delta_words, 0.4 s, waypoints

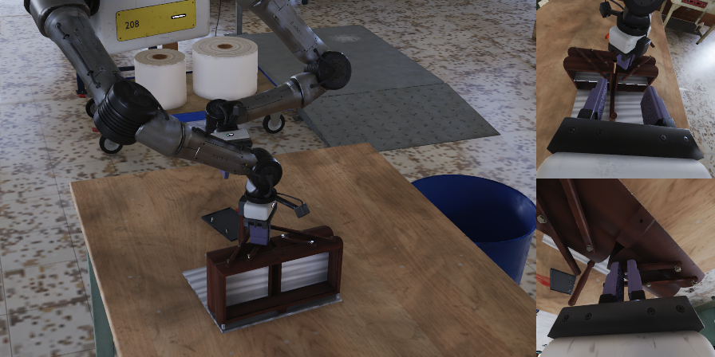R 5 994 1614, 0 100 0, -25 0 -97, 10. L -49 901 1770, 31 36 -88, -94 0 -34, 54. Base. Camera 1174, 1 46 89, 100 -2 0

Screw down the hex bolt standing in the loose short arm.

R right 1 ccw 24 close 10 L right 0 B500500500
